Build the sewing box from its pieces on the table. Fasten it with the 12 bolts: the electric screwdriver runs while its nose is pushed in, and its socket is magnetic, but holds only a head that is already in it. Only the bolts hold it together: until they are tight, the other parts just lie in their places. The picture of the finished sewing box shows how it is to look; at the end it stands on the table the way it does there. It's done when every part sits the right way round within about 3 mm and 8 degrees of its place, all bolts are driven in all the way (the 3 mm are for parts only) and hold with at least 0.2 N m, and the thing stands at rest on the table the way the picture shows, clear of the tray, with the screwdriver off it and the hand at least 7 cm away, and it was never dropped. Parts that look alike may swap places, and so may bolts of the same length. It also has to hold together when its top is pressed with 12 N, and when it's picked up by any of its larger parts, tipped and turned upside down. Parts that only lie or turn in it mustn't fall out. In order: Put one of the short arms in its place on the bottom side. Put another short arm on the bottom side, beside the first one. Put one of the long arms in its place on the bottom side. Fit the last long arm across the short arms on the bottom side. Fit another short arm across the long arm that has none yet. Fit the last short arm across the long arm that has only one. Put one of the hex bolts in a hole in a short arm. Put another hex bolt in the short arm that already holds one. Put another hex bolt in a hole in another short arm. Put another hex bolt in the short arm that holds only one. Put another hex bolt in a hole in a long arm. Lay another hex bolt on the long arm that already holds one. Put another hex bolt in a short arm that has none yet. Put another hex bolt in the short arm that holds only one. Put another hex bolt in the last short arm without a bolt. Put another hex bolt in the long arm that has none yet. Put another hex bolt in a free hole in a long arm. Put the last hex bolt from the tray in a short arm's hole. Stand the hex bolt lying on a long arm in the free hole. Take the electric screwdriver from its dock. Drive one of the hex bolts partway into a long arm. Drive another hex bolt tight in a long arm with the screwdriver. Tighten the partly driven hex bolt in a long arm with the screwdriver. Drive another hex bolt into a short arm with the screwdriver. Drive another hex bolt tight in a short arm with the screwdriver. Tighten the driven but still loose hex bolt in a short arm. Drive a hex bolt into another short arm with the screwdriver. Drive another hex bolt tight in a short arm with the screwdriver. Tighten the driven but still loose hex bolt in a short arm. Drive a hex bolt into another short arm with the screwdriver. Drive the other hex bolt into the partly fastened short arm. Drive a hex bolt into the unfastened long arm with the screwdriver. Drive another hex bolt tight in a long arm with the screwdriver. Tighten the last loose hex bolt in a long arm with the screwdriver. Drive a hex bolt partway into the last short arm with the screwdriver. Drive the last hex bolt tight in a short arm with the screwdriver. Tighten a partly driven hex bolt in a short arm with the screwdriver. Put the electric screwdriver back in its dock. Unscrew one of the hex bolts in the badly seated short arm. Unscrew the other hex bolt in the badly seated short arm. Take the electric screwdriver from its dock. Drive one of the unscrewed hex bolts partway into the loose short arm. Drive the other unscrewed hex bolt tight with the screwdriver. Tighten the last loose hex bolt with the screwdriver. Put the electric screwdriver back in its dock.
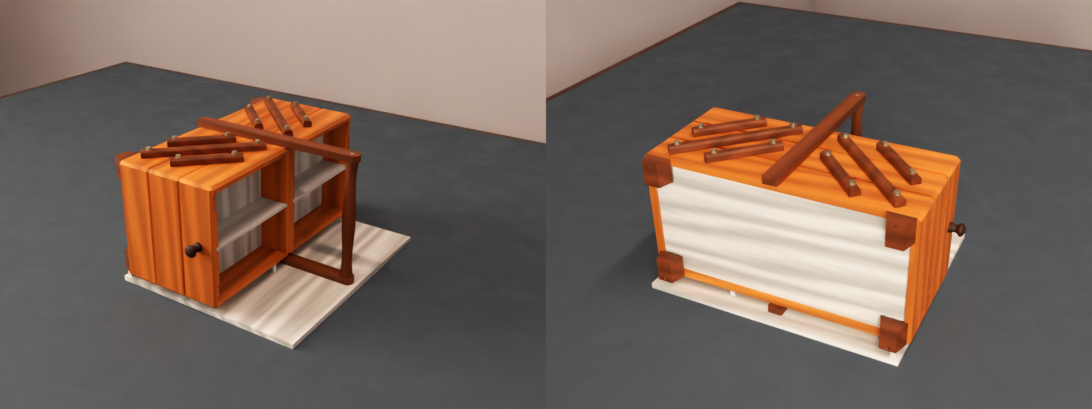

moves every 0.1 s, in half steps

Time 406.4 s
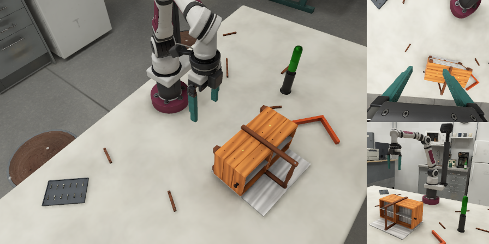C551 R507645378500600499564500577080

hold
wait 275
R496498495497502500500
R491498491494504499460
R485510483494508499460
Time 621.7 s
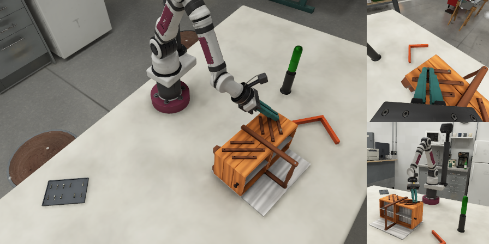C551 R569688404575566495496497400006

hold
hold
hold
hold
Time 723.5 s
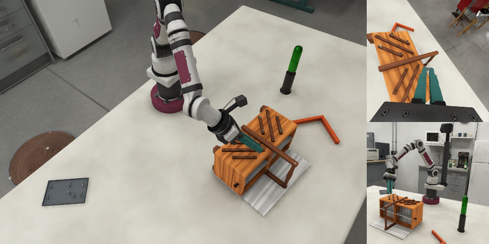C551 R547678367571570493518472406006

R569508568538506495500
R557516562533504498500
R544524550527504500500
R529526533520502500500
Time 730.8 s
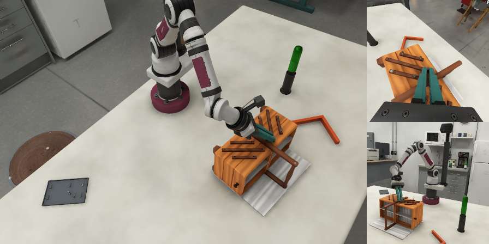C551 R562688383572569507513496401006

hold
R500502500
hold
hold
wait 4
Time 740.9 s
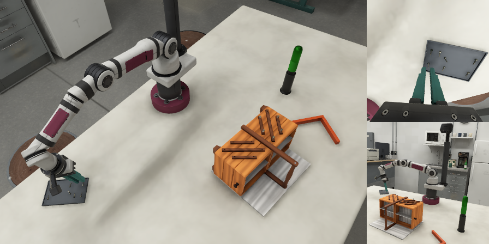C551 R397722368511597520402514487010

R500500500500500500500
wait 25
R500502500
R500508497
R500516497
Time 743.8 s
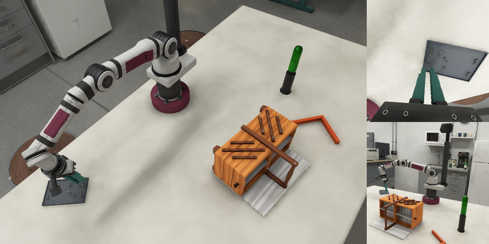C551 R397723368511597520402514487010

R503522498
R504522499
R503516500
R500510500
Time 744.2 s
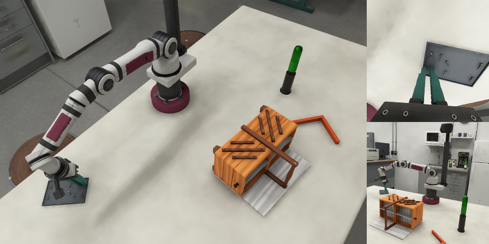C551 R397727367511597520402514487010

hold
hold
R499502498500500500496
hold
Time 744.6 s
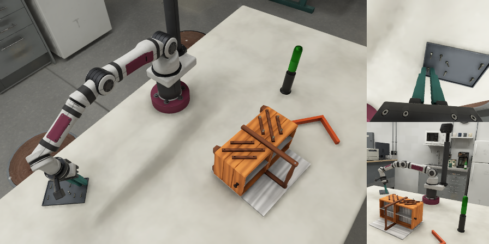C551 R397728367511597521402514487010

hold
R500504500498500501497
hold
hold
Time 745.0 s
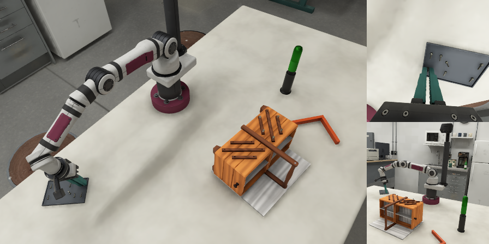C551 R397727367511597520402513487006

R500504500500500500504
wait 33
R500500500
R502496499
R503486498
R506474495499498498500
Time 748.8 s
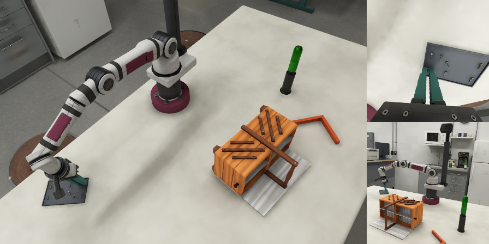C551 R398726367511597520402513487006

R517464490495492494500
R530456483491488491500
R548450475488484487500
R565450468484480482500
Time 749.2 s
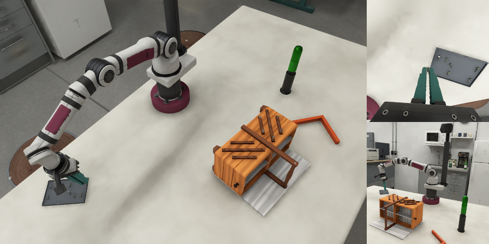C551 R404717363515598515404518478006

R580454464482476478500
R589456463481474477500
R593456465481474477500
R595458468480474475500
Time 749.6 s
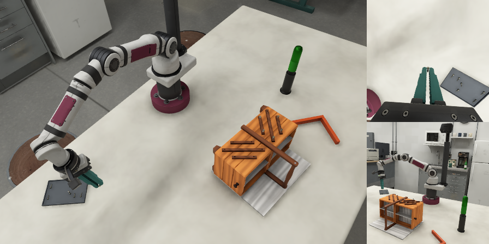C551 R422707356527596506414527458006

R599464473481474474500
R601470479481474474500
R602470483480474475500
R604466487478474474500
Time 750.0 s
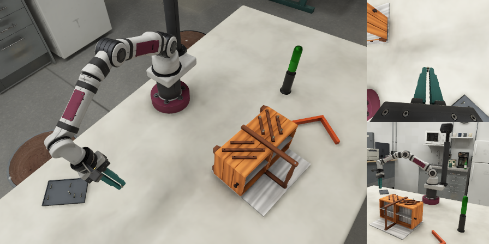C551 R444700351543590499429533438006

R601466493481476474500
R598468499481478474500
R597470501481478474500
R601468503481480474500
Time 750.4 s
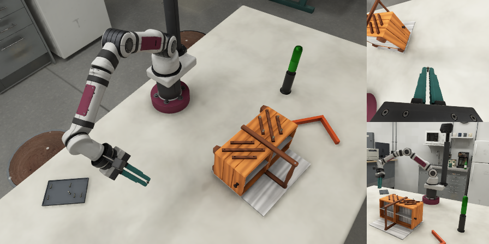C551 R465694350558581496447534422006

R605470505481480474500
R603472509481482474500
R602472515484482475500
R604470521484484475500
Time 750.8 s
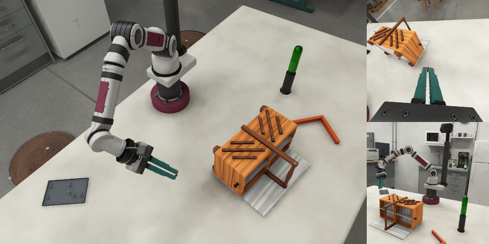C551 R487687352572569494464531412006

R603472527484486475500
R599472532484486477500
R597472539485486479500
R597476546486488478500
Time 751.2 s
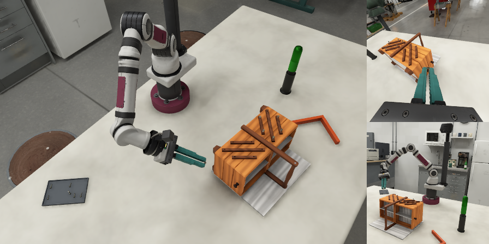C551 R506682358582558494476525406006

R594476548486488478500
R590474549486490481500
R585476552487490482500
R585482557488490484500
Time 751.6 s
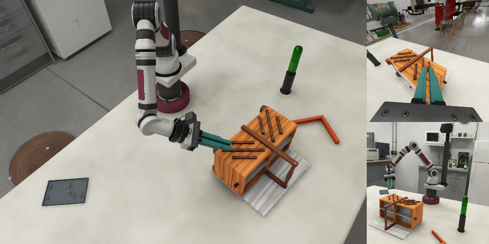C551 R528676370590544496487517402006

R583486563487490485500
R579490569486492488500
R574492575487492489500
R572492579487490489500
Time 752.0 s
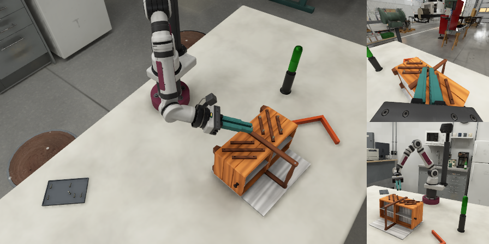C551 R545674385594535497494508400006

R567494582487490492500
R562500586489490495500
R554516582492490499500
R543530573496490501500
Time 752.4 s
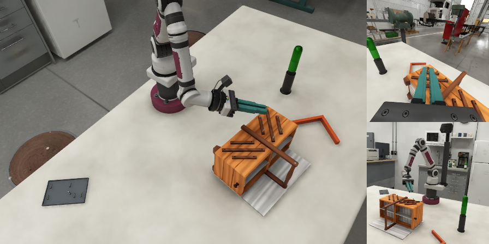C551 R557674400595532499499500400006

R531542557500492503500
R522546541502494503500
R513538525502496503500
R505526514
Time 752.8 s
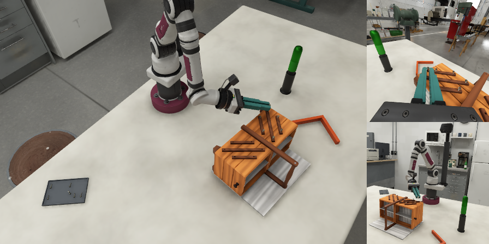C551 R563682411594533504504499400006

R501514504
hold
hold
hold
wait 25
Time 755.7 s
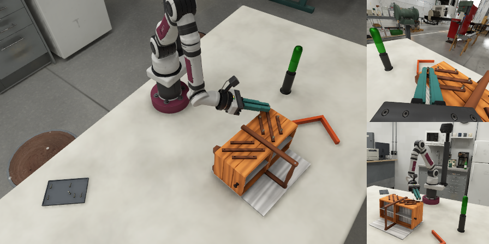C551 R563685412594534504505500400006

R498502501503500500500
R496506498505500504500
R495506496505500506500
R496506498
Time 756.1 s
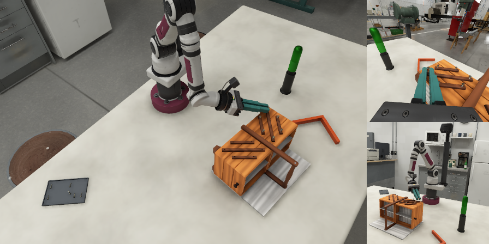C551 R562686412593536505505503400006

hold
R500502500
R500502500
hold
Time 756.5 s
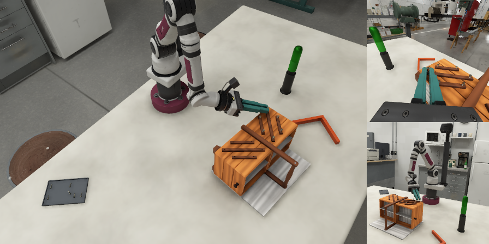C551 R562686412593537505505503400006

hold
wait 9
R500500500503500500500
R502500499506500501500
R502500499504500499500
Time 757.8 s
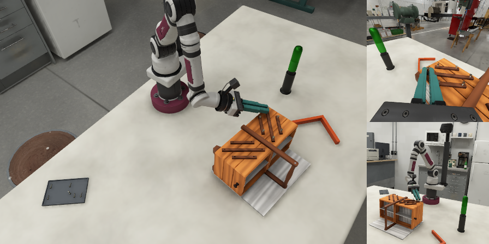C551 R562686412593537506505505400006

hold
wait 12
R500502500
hold
R500502500501500502500
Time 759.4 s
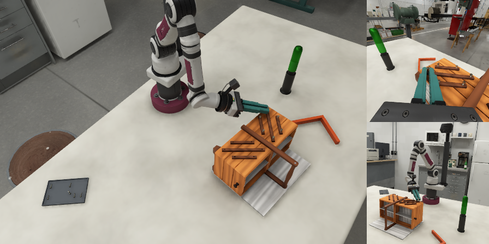C551 R562687412593536506505505400006

R502502499501500504500
R502500499501500504500
hold
R500500500
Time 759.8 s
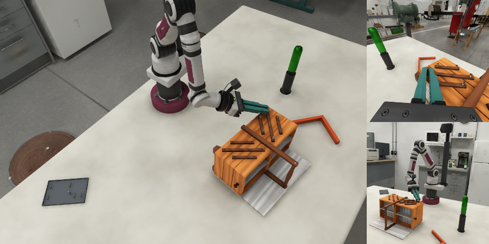C551 R563687411592539506504506400006

hold
hold
hold
hold
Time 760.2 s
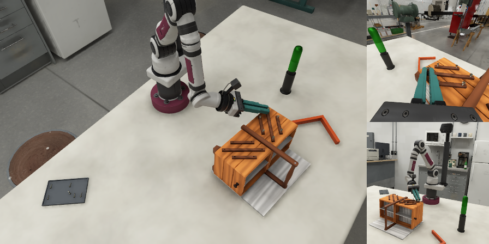C551 R563687411592538506504506400006

hold
hold
hold
hold
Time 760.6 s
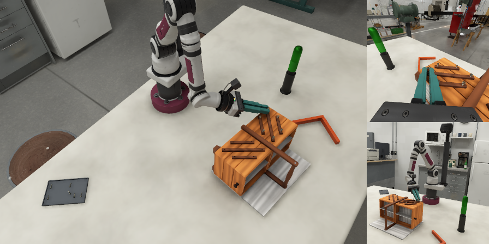C551 R563687411592538506504506400006

hold
hold
hold
hold
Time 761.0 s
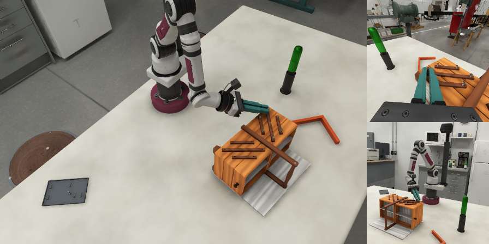C551 R563687411592538506504506400006

hold
hold
R501500502
hold
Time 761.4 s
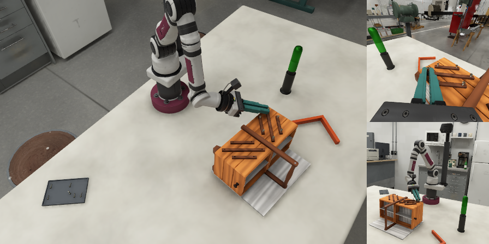C551 R563687412592538506504506400006

hold
hold
hold
hold
hold
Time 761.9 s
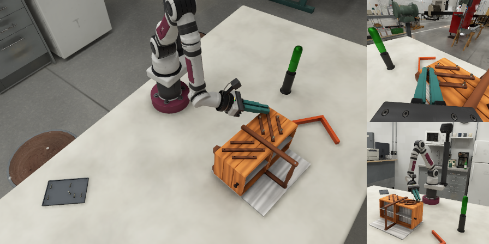C551 R563687412592538506504506400006

hold
hold
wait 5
R500502500500500500514
R500502500500500500504
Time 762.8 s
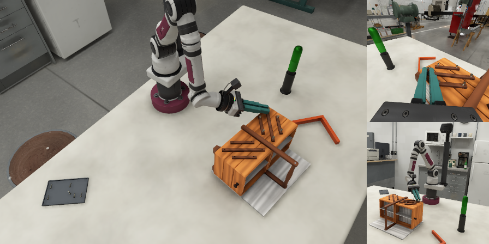C551 R563687412592538506504506400006

hold
hold
hold
hold
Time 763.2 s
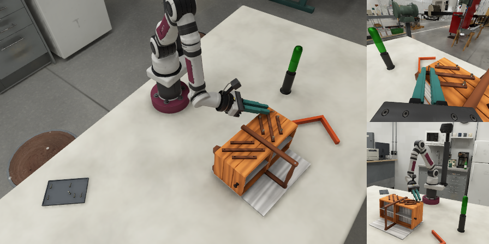C551 R563687412592538506504506400010

hold
hold
hold
hold
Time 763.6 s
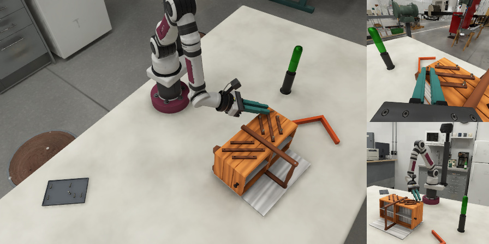C551 R563687412592538506504506400010

hold
hold
hold
hold
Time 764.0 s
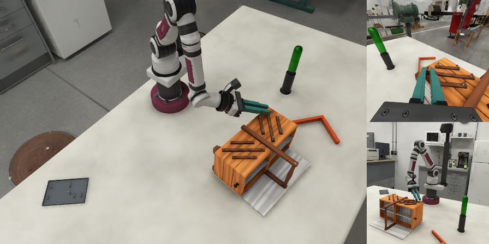C551 R563687412592538506504506400010

hold
hold
hold
hold
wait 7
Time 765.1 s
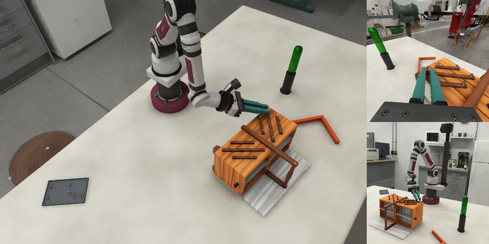C551 R563687412592538506504506400010

hold
hold
hold
hold
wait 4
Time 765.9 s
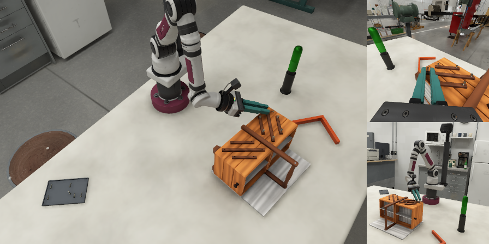C551 R563687412592538506504506400010

hold
hold
hold
hold
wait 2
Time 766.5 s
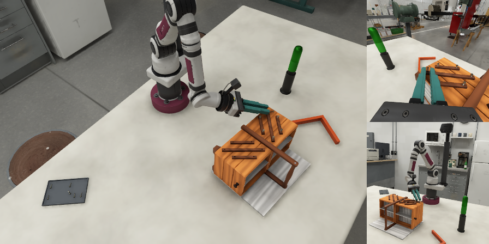C551 R563687412592538506504506400010

hold
hold
hold
hold
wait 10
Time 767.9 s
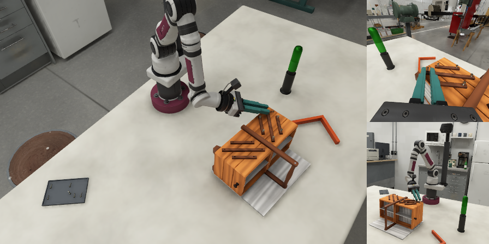C551 R563687412592538506504506400010

hold
R500500500
R500498500
R500494500
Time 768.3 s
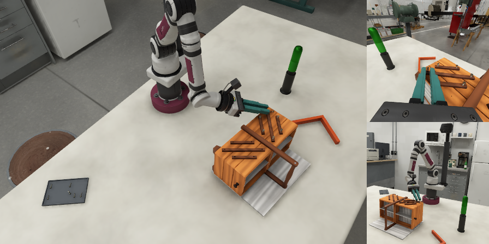C551 R563687412592538506504506400010

R500488500
R500482497
R495474486
R488470474502502499500
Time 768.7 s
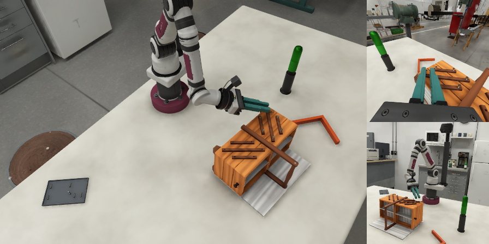C551 R562682410592539506504506400010

R479470454503506498500
R470474435506508498500
R457486423509508499500
R445496414511510502500
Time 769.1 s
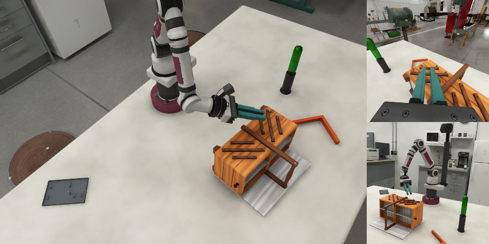C551 R554678395593537504499512401010

R438506414512510503500
R435512416512510506500
R433510420511510509500
R429506423511510509500
